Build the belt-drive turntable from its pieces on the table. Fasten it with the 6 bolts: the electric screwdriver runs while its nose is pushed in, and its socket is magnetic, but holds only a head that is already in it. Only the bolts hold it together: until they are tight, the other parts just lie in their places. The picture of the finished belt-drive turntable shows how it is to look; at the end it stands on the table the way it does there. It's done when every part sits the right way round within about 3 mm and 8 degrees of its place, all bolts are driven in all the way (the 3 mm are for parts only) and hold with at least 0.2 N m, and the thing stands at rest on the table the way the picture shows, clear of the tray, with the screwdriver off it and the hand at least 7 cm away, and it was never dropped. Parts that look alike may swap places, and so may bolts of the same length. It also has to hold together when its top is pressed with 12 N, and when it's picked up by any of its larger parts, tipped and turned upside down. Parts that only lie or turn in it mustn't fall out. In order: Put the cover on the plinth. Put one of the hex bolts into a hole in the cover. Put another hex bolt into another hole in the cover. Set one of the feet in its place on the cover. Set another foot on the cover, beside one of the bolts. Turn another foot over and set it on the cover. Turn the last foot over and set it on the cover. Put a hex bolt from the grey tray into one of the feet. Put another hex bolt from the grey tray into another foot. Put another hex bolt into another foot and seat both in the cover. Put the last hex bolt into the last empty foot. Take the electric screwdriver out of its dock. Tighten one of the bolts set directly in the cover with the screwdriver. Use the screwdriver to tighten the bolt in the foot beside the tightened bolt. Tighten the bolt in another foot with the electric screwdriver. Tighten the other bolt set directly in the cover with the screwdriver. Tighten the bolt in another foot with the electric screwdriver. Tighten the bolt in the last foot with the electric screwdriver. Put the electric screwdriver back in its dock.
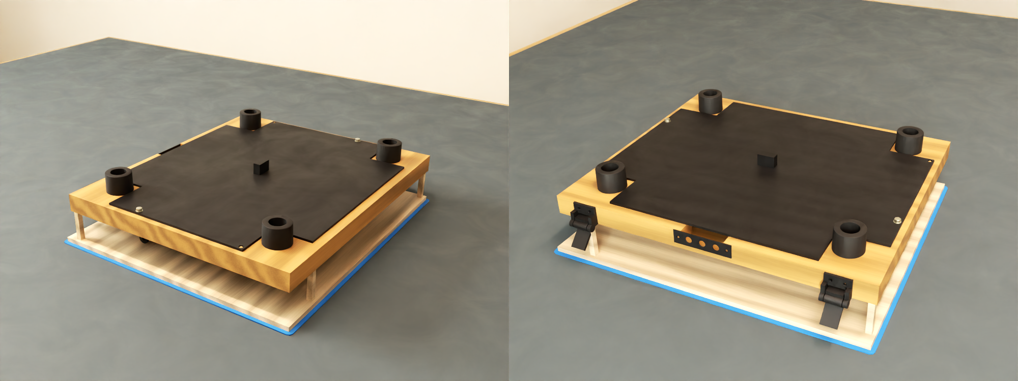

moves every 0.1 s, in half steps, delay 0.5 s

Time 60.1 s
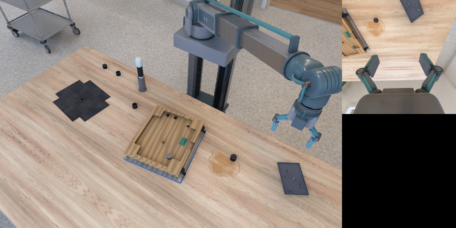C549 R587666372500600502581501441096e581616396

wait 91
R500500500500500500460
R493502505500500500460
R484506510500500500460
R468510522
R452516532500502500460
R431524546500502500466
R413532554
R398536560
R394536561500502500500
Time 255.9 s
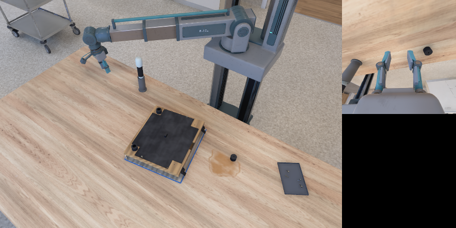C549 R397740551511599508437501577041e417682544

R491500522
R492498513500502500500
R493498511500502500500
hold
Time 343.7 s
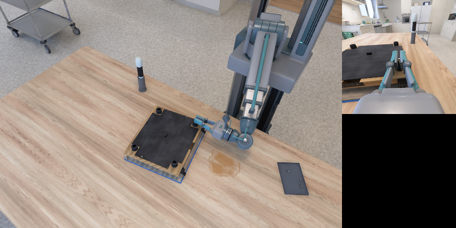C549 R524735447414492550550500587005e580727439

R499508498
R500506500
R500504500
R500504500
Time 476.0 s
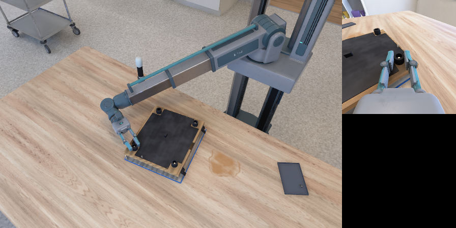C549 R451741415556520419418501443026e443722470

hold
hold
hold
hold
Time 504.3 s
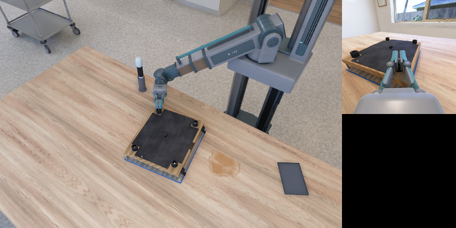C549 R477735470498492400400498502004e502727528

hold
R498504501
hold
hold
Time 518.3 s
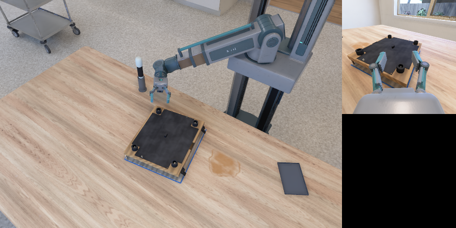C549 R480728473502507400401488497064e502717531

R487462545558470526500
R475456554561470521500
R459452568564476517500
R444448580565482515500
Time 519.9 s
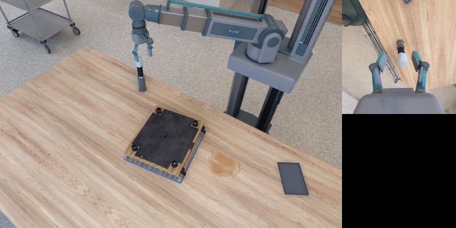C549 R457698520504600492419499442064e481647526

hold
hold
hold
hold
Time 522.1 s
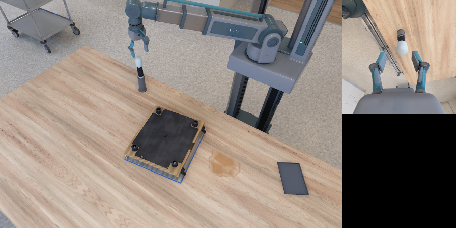C549 R453697525502600499417501444064e478645527

R498544501
R500530500
hold
hold
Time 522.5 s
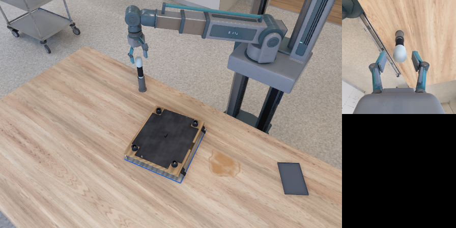C549 R451706524502600499417501444064e477652526

hold
hold
hold
hold
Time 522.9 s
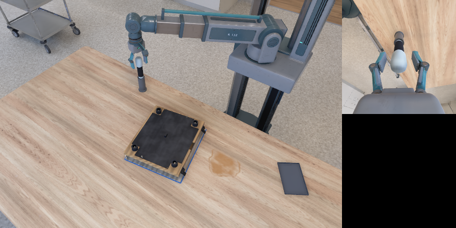C549 R451714524502600499417501444064e476659526

hold
R501500502500500500460
R501500502500500500460
R500500500500500500460
R500500500500500500460
R500500500500500500460
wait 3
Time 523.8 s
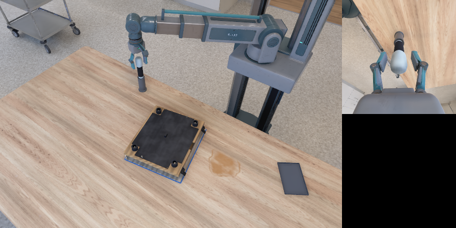C549 R451714524502600499417501444054e476660526

hold
hold
hold
hold
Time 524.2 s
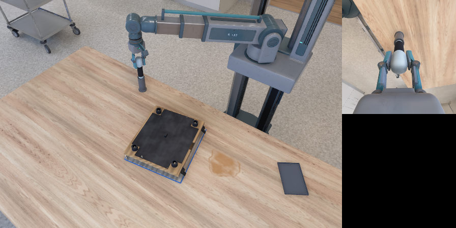C549 R451714524502600499417501444035e476660526

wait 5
R502482499
R503458501
R503424501
R502396499
R499382498
R501376496
R520402474
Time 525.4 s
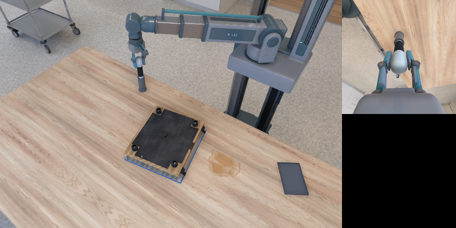C549 R451713524502600499417501444035e476659526

R547436442
R573470418
R586488409
R590498408
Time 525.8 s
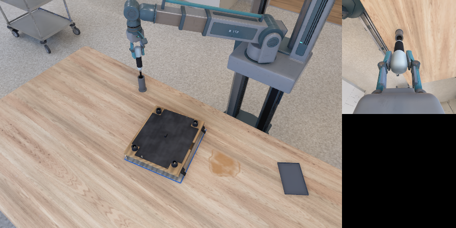C549 R451695524502600499417501444035e476646526

R589502404
R588504402
R588504402
R589500404
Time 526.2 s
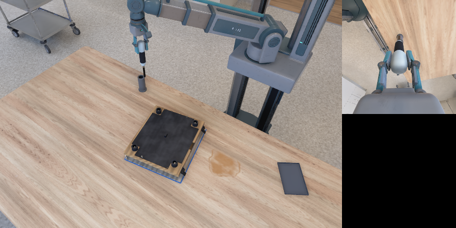C549 R459684514502600499417501444035e482635519

R588498402
R589498404
R590500408
R591502410
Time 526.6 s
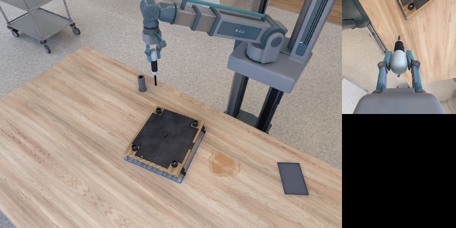C549 R474685498502600500417501444035e497636506

R591504412
R581512419
R568522431
R546532451
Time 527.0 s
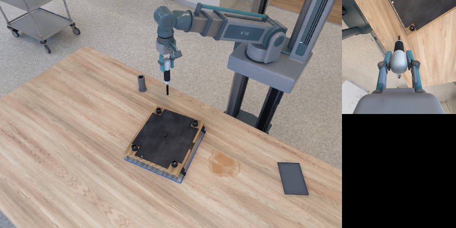C549 R490685481501600500417501444035e511637492

R526534472
R510526488
hold
hold
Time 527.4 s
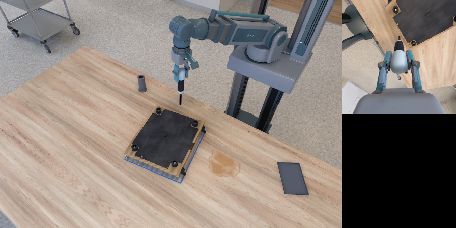C549 R505687466501600500417501444035e524638480

hold
hold
hold
hold
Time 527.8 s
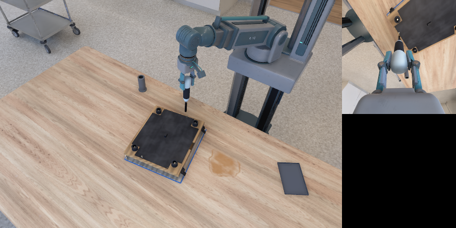C549 R510692461502600499417501444035e530643475

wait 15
R502500499
R505504496
R506506494
R505508492
R506508494
R506510494
R506510494
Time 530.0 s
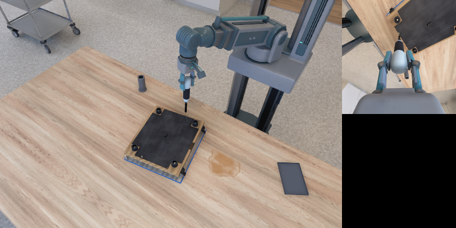C549 R510693461502600499417501444035e530643475

R505508496
R501506497
R500506500
R500506500
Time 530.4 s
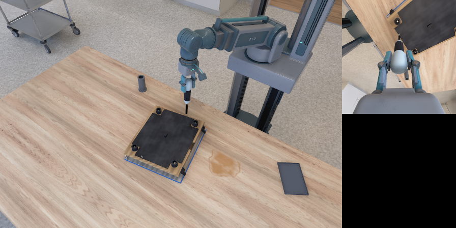C549 R511694460502600499417501444035e531645474

R501506502
R501506502
hold
R500504500
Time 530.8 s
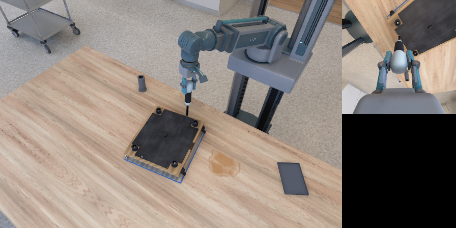C549 R511696459502600499417501444035e531646474

hold
R500502500
hold
R500502500
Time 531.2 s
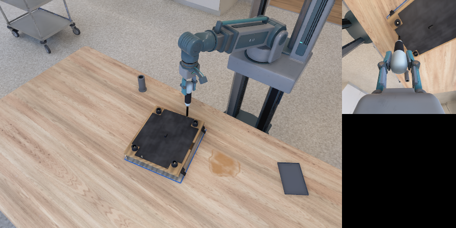C549 R511698459502600499417501444035e531647474

R500498500
hold
hold
hold
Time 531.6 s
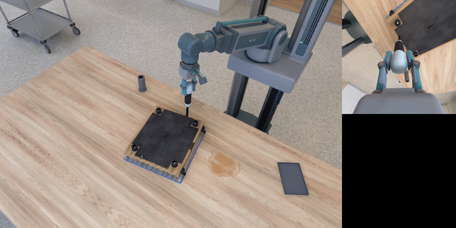C549 R511698459502600499417501444035e531648474

hold
hold
hold
hold
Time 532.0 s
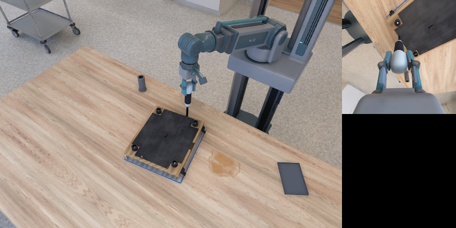C549 R511698459502600499417501444035e531648474

R500500500
R500504500
R500508500
R500512500
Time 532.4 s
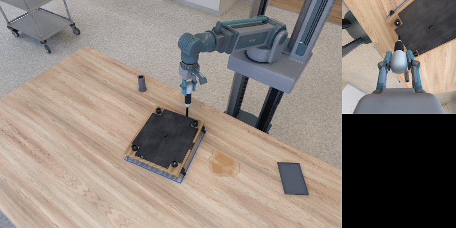C549 R511698459502600499417501444035e531648474

hold
R500506500
hold
R500506500
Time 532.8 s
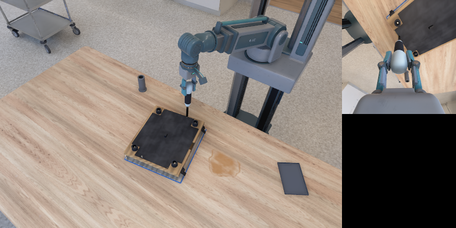C549 R511698459502600499417501444035e531648474

hold
hold
R500506500
hold
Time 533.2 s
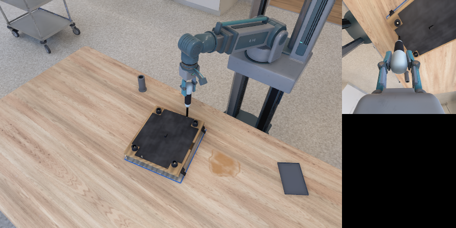C549 R511699459502600499417501444035e531649474

R500506500
R500506500
hold
R500506500
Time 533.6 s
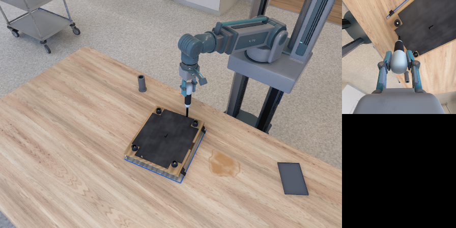C549 R511699459502600499417501444035e531649474

hold
R500506500
hold
hold
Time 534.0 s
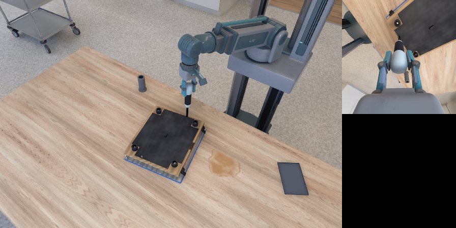C549 R511700459502600499417501444035e531649474

R500506500
hold
hold
hold
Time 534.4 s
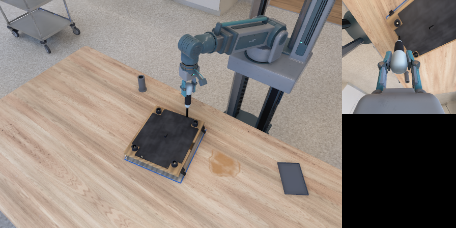C549 R511700459502600499417501444035e531649474

hold
hold
hold
R501506502
